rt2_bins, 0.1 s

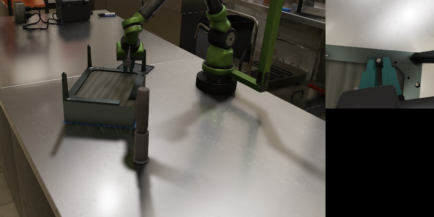R 363 -101 100, -18 -46 -87, -93 36 0, 12. Camera 977 1098 604, -49 -75 -44, -85 52 5

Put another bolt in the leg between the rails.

0 128 128 129 128 128 128 222
